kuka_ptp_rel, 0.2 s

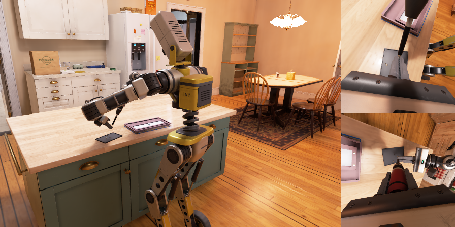R joints 73 19 -74 87 -91 68 -133, 470 64 207, 0 57 -82, -26 79 55, 35. L joints 53 50 -70 82 -70 60 -75, 469 168 76, 0 -67 -74, -100 0 0, 2. Torso joints 424. Base. Camera -730 1027 620, 60 -74 -30, -77 -63 2

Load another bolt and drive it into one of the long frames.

R: PTP_REL {A1 -0.05, A2 0.06, A3 0.00, A4 0.13, A5 -0.12, A6 -0.14, A7 0.62}
R: GRIP(0.0)
L: PTP_REL {A1 0.15, A2 0.21, A3 -0.02, A4 0.78, A5 -0.21, A6 -0.10, A7 0.71}
L: GRIP(0.3)
